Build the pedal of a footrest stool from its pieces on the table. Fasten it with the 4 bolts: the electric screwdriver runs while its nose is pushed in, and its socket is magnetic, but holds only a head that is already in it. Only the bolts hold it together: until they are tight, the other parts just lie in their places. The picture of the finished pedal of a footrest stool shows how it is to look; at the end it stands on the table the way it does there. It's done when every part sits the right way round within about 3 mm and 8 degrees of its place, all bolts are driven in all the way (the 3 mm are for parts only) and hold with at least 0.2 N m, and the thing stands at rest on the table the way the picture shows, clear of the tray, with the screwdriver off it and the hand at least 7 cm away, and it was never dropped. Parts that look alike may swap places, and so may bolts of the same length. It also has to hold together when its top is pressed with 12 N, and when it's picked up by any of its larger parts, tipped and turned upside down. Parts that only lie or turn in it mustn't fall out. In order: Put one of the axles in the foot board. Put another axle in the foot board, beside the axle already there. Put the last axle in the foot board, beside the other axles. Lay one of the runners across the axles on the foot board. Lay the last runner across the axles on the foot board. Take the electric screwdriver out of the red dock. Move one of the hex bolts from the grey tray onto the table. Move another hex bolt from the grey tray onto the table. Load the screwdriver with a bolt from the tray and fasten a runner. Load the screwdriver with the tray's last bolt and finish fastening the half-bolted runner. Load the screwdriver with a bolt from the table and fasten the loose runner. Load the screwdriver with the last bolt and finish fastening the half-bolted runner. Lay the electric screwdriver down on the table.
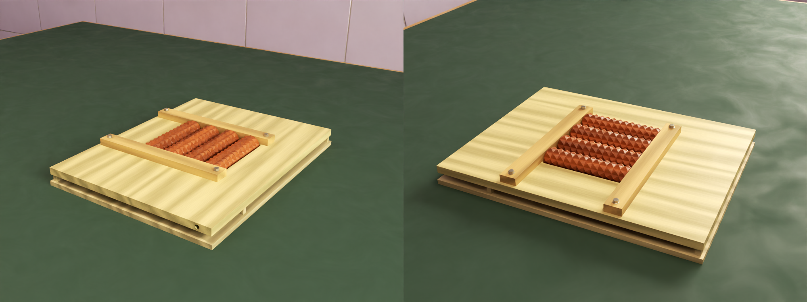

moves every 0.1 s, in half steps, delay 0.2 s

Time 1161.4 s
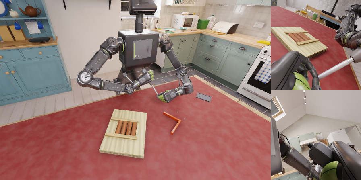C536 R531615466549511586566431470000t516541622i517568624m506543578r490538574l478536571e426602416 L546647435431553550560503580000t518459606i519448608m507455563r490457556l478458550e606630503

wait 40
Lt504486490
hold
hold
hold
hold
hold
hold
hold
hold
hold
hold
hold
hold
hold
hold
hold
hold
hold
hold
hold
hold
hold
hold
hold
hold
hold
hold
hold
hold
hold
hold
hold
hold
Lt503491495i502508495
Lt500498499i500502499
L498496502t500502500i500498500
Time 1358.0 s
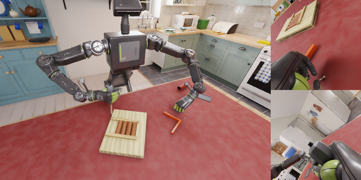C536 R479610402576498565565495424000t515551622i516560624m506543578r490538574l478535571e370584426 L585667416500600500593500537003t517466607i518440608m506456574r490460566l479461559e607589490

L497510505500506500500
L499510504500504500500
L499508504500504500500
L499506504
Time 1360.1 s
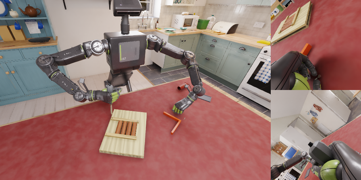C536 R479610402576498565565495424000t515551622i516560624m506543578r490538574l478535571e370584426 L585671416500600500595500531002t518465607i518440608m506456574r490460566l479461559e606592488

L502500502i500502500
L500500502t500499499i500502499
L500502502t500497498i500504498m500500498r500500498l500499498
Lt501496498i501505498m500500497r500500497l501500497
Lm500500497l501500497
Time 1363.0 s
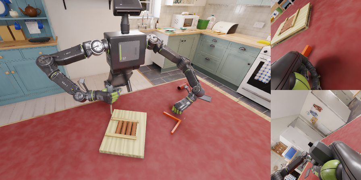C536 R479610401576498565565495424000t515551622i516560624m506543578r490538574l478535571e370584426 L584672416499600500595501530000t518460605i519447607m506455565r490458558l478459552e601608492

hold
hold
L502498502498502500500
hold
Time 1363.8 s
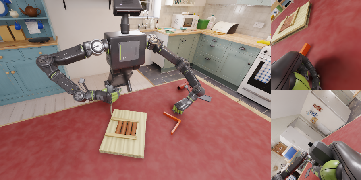C536 R479610402576498565565495424000t515551622i516560624m506543578r490538574l478535571e370584426 L585672417500600500595500531000t518460606i519447607m506455565r490458558l478459552e600609493

hold
Lt500497498
hold
hold
hold
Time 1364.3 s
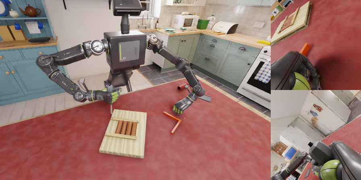C536 R479610402576498565565495424000t515551622i516560624m506543578r490538574l478535571e370584426 L585672417500600500595500530000t518460606i519447607m506455565r490458558l478459552e600609493

L500500502
hold
Li500502500
hold
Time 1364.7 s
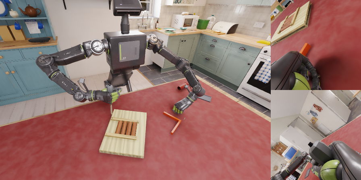C536 R479610402576498565565495424000t515551622i516560624m506543578r490538574l478535571e370584426 L585672416500600500595500531000t518460605i519447607m506455565r490458558l478459552e600609493

hold
hold
L500496502m500501501r500500501l501501501
L502492502m500501502r500500502l501501502
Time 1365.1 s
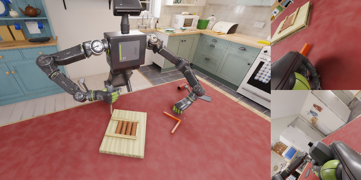C536 R479610402576498565565495424000t515551622i516560624m506543578r490538574l478535571e370584426 L585672416500600500595500531000t518460605i519447607m506455565r490458558l478459552e600609493

L502484502
L500476502t500497499i500503499
L500474502t501496498i501503498
L500474502t501495498i501504498r500500499l500500499
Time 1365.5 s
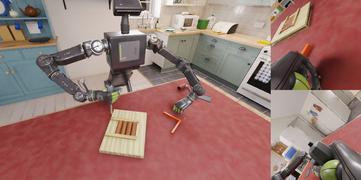C536 R479610402576498565565495424000t515551622i516560624m506543578r490538574l478535571e370584426 L585670417500600500595500531000t518460605i519447607m506456567r490458560l479460554e601608493

L500478502t501494497i501505497m500499499
L500484502m500499498r500500498l500499499
Lt501493496i501506496l500499499
L502496502i501507496m500500498r500499498l500499498
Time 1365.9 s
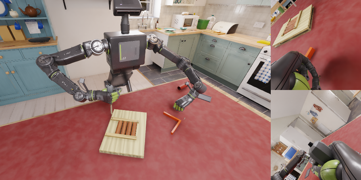C536 R479610402576498565565495424000t515551622i516560624m506543578r490538574l478535571e370584426 L585666417500600500595500531000t518460606i519447607m506456567r490458559l479460554e602607494

Lm500500498
Lr500499498
L500498502
hold
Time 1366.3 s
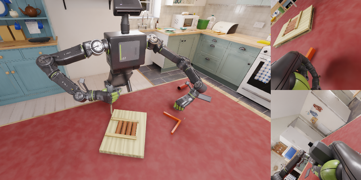C536 R479610402576498565565495424000t515551622i516560624m506543578r490538574l478535571e370584426 L585665417500600500595500531000t518460606i519447607m506455564r490457557l478459551e602606494

hold
Lm500500499
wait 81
R502496500 L500496502
R517494485503504496500 L500482500500498500500
R534490464506510491500 L499468496502496502500
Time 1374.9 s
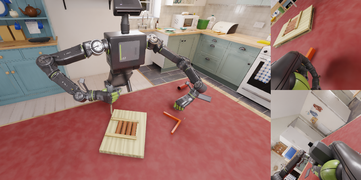C536 R479610402576498565565495424000t515551622i516560624m506543578r490538574l478535571e370584426 L585665417500600500595500530000t518460606i519447607m506455563r490457556l478459551e602606494

R549486449511514488500 L494464487503490507500
R557480440513518486500 L490468478504486511500
R562480437513520484500 L487478471505480515500
R564482433513520484500 L485488464507474518500
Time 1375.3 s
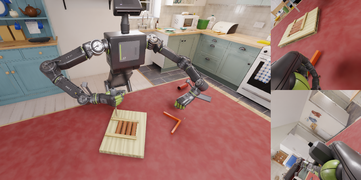C536 R488607392580487559559495419000t515551622i516560624m506543578r490538574l478535571e374591422 L584659414496600501593503536000t518460606i519447607m506455563r490457556l478459551e602605493

R569482432514522482500 L483492462508472520500
R571482430516522483500 L483492462508472522500
R569482432515522485500 L481492462508472522500
R569478432513522484500 L482494460508472520500
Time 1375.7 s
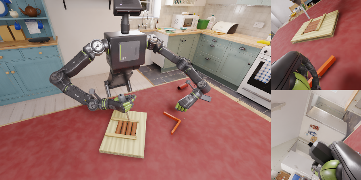C536 R502604376585470544546498411000t515551622i516560624m506543578r490538574l478535571e387606417 L580656406481598505584513553000t518460606i519447607m506455563r490457556l478459551e600606488

R568480434514522482500 L482494458506472520500
R569478432516520483500 L482494458506472520500
R571480432516520483500 L482494460508472520500e484502476
R571480432515522485500 L481492462508472520500
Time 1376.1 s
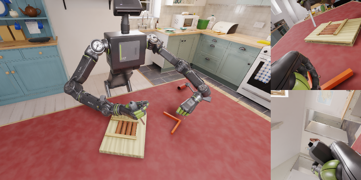C536 R518600360585454527532503405000t515551622i516560624m506543578r490538574l478535571e405619413 L575655396465593505567521571000t518460606i519447607m506455563r490457556l478459551e596608482

R565480438515520485500 L483492462506472520500
R556480446513518486500 L483492460506472520500
R540484461510514492500 L483490460508472520500
R523488476507508495500 L482488460508472520500
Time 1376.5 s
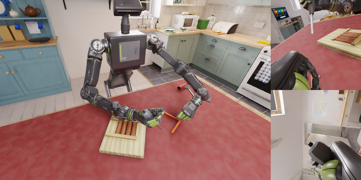C536 R532596344580441510519510402000t515551622i516560624m506543578r490538574l478535571e429626412 L571654387450586502547525585000t518460606i519447607m506455563r490457556l478459551e593609478

R508492489 L481490462506472520500
L481492464506472520500
R498494502500502500500 L481492464508472520500
R499494504 L481492462508472520500
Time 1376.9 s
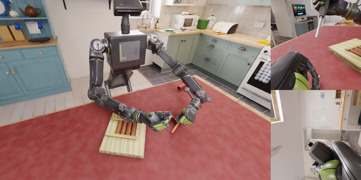C536 R537595339578438503515514402000t515551622i516560624m506543578r490538574l478535571e441627412 L567652377437577495524525594000t518460606i519447607m506455563r490457556l478459551e589611474

L481494462508472520500
L479494463506472520500
L479492463506472520500
L479490463508472520500
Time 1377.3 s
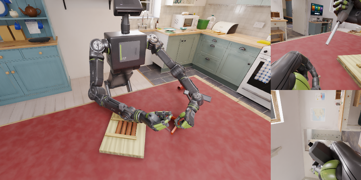C536 R537594339578438503514514402000t515551622i516560624m506543578r490538574l478535571e441627413 L563651368427567486500521598000t518460606i519447607m506455563r490457556l478459551e585613472

L481492464508472520500e486500487
L479492463506472520500
L478488465507474518500
L478486469507476516500
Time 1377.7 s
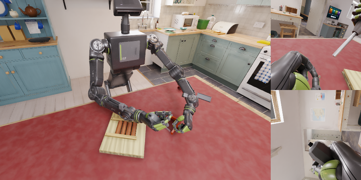C536 R537594339578438503514514402000t515551622i516560624m506543578r490538574l478535571e441627413 L558649359422557473476513596000t518460606i519447607m506455563r490457556l478459551e582614470

L476482475506482513500
L479480482502488509500
L484482489
L489486496
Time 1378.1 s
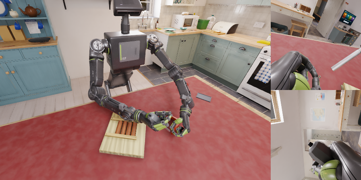C536 R537594339578438503514514402000t515551622i516560624m506543578r490538574l478535571e441627413 L554646352421550464462505592000t518460606i519447607m506455563r490457556l478459551e580614467

L494490501
hold
hold
hold
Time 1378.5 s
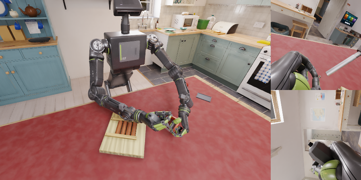C536 R537594339578438503514514402000t515551622i516560624m506543578r490538574l478535571e441627413 L551644350421548462459504591000t518460606i519447607m506455563r490457556l478459551e580612466

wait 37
Lt501492496
L495494505502498502500t502488493i502511493m500500501
L493488507505494505500t502486491i503513491
L491486504t502485491i503514491
L489486502m500499500
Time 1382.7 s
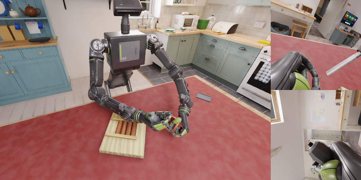C536 R537594339578438503514514402000t515551622i516560624m506543578r490538574l478535571e441627413 L551644350421548462459503591000t518459606i519447608m506455563r490457556l478459551e580612466

L492486500
L494488501i503514490
hold
L495494503
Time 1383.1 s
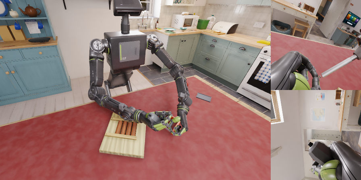C536 R537594339578438503514514402000t515551622i516560624m506543578r490538574l478535571e441627413 L550641350421548461457501590000t518459606i519447608m506455563r490457556l478459551e582610466

L495496503t503485490
L495496503
L496496501
L498496500
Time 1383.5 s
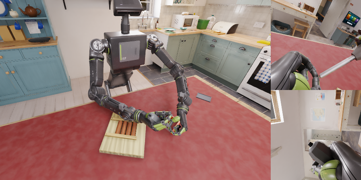C536 R537594339578438503514514402000t515551622i516560624m506543578r490538574l478535571e441627413 L549641350421548461457501590000t518459606i519447608m506455563r490457556l478459551e583610466

L500494498
L502494500
L501494504
L501494506
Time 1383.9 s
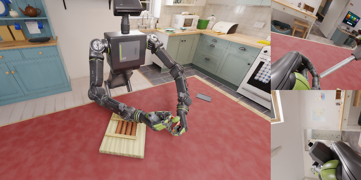C536 R537594339578438503514514402000t515551622i516560624m506543578r490538574l478535571e441627412 L549641349421548462457501590000t518459606i519447608m506455563r490457556l478459551e582610466

hold
L499494506
L497496505
L495496503
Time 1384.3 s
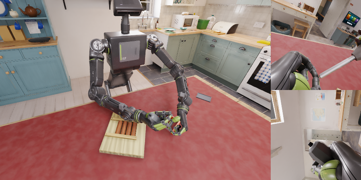C536 R537594339578438503514514402000t515551622i516560624m506543578r490538574l478535571e441627413 L549641350421548462457501590000t518459606i519447608m506455563r490457556l478459551e582610466

hold
L496496501
hold
L498496502
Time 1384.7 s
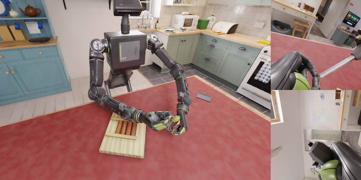C536 R537594339578438503515514402000t515551622i516560624m506543578r490538574l478535571e441627413 L549641350421548461457501590000t518459606i519447608m506455563r490457556l478459551e583610466

hold
L500494502
L498492502
L494490501
L490490500500500500500e500488492
L486488499
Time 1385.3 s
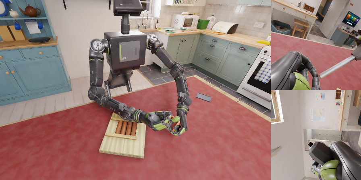C536 R537594339578438503514514402000t515551622i516560624m506543578r490538574l478535571e441627412 L549641350421548462457501590000t518459606i519447608m506455563r490457556l478459551e582610466

L486486497
L486486499
L488488500
hold
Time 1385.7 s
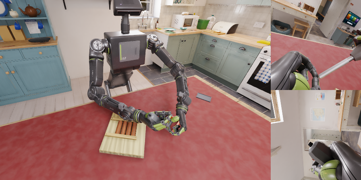C536 R536594339579439503514514402000t515551622i516560624m506543578r490538574l478535571e440627412 L547640349421548462457501590000t517459606i519447608m506455563r490457556l478459551e583608465

hold
hold
L494490501
hold
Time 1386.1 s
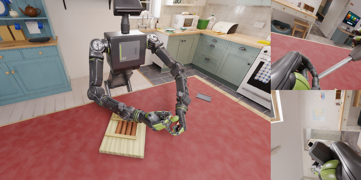C536 R536594339579439503514514402000t515551622i516560624m506543578r490538574l478535571e440626412 L547639349421548462457501590000t517459606i519447608m506455563r490457556l478459551e583607465

L496492501
L500494502
L502496502
L504498503
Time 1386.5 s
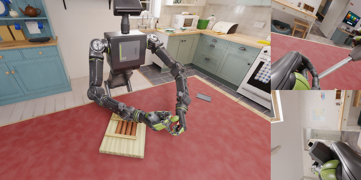C536 R536594339579439503515514402000t515551622i516560624m506543578r490538574l478535571e440626412 L547639349421548462457501590000t517459606i519447608m506455563r490457556l478459551e583607465

hold
hold
hold
hold
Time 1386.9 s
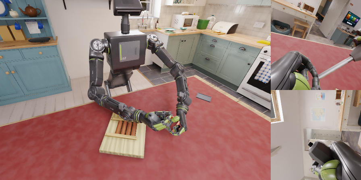C536 R537594339579439503514513402000t515551622i516560624m506543578r490538574l478536571e441627412 L548640349421547462457501590000t518459606i519447608m506455563r490457556l478459551e583608465

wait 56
Lt504485490
hold
hold
hold
hold
hold
hold
hold
hold
hold
hold
hold
hold
hold
hold
hold
hold
L497496504t502492495i501508495
L497498504t499500500i500501500
Lt500502500i500498500
Lt500504500i500496500
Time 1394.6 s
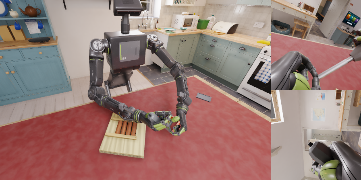C536 R537594339579438503514513402000t515551622i516560624m506543578r490538574l478536571e441627412 L548640349421547462457501590000t517459606i519447608m506455563r490457556l478459551e583608465

hold
hold
Lt501500500i500499500m500501502r500501501l500501501
Lm500501503r500501502
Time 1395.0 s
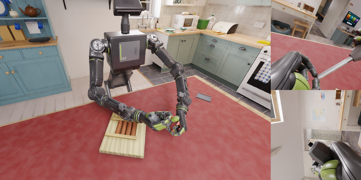C536 R537594339579438503514514402000t515551622i516560624m506543578r490538574l478536571e441627412 L547640349421547462457501590000t517463606i519444608m506455563r490457556l478459551e583608465

L501498504t500502500i499497500m500501505l500501502
Lm500501507r500501506l501501505
L501500504m500500506r500500504
L503504507m500500505r500501503
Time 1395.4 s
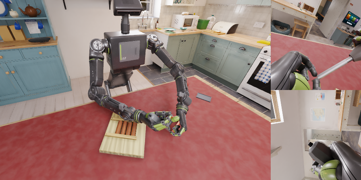C536 R537594339578438503514514402000t515551622i516560624m506543578r490538574l478536571e441627413 L548640349421548462457501590000t518464606i518441608m506456567r490458558l478460553e583608465

L507508507t500501500i500500499r500500502l500500502
L511510508l500500502
L511512508m500500501r500500502
L511512508r500500502l500500502
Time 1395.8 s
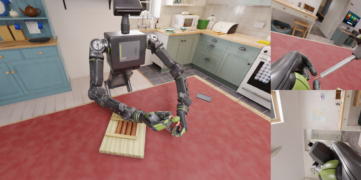C536 R537594339578438503514514402000t515551622i516560624m506543578r490538574l478536571e441627413 L549642350421548462457501590002t517465606i518440608m507456573r490459563l479461557e582609466

R496498507497500505500 L507510507
R489502516493498513500 L503506507r500501502
R479506524490498518500 L501502504
R471508531487498524500
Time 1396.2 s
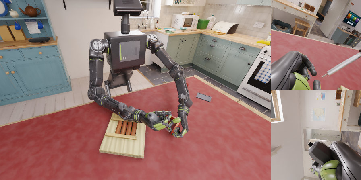C536 R537595340580440504514513402000t515551622i516560624m506543578r490538574l478536571e440627413 L551645351421548462457501590003t517466606i518440608m507456574r490459565l479461560e582612467

R469508535486498528500 L486498507500504498500
R470510537484496529500 L468502516499510494500
R472510537484496529500 L450508527498518487500
R469512535484496529500 L434514534497522485500
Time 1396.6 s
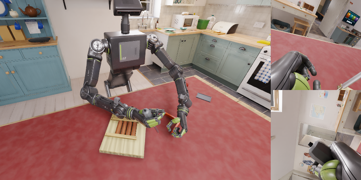C536 R532598346588454509514507401000t515551622i516560624m506543578r490538574l478536571e428627413 L550646352421548463458501591003t517466606i518440608m507456574r490460566l479461560e581612467

R469512535484496529500 L425514538497526483500
R471510535484496529500 L423516540498528481500e499498496
R475514534484496527500 L425514538499528484500
R478518528485496524500 L432512535499524485500
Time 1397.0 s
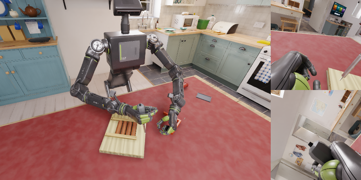C536 R524603354596478516516498401000t515551622i516560624m506543578r490538574l478536571e414623413 L535650360422558477476507597003t517466606i518440608m507456574r490460566l479461560e581614468

R486524522490498518500 L446508528498520489500
R493526513494498511500 L463504521500514492500
R500524510497498505500 L479500514499508496500
R499516504
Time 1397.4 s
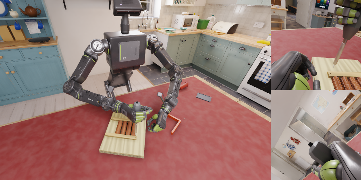C536 R520609359598495519518492402000t515551622i516560624m506543578r490538574l478536571e404618413 L521653366425565489494509599003t517466606i518440608m507456574r490460566l479461560e581613467

R502508502
R502500502
hold
hold
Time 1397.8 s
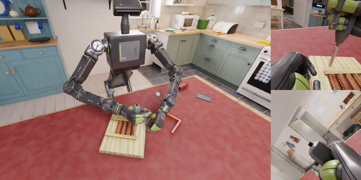C536 R520612360598496520519492402000t515551622i516560624m506543578r490538574l478536571e404619414 L520653367426566490496510599003t517466606i518440608m507456574r490460566l479461560e580613467

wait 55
R503500505
R507504505
R507506505
R503504505
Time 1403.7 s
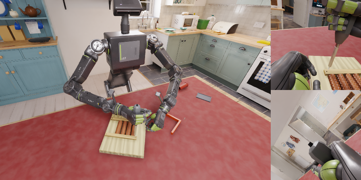C536 R520613360598496520519492402000t515551622i516560624m506543578r490538574l478536571e404619414 L520653367426566490496510599003t517466606i518440608m507456574r490460566l479461560e580613467

R502502502
R500500502
R502500502
hold
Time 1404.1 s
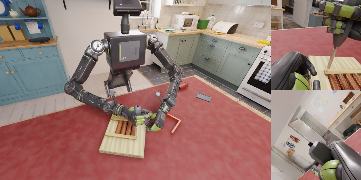C536 R521615360598496520519492402000t515551622i516560624m506543578r490538574l478536571e405620414 L520653367426566490496510599003t517466606i518440608m507456574r490460566l479461560e580613467

R502498502
R500498502
R499500504
R500500502
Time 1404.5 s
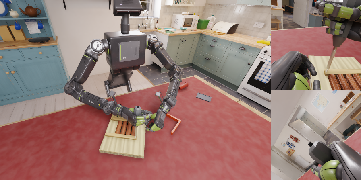C536 R521615360598496520519492402000t515551622i516560624m506543578r490538574l478536571e405620414 L520653367426566490496510599003t517466606i518440608m507456574r490460566l479461560e580613467

R500500502
R500502502
hold
hold
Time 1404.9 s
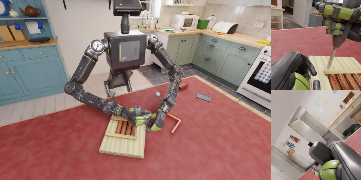C536 R521615360598496520519492402000t515551622i516561624m506543578r490538574l478536571e405620414 L520653367426566490496510599003t517466606i518440608m507456574r490460566l479461560e580613467

hold
hold
hold
hold
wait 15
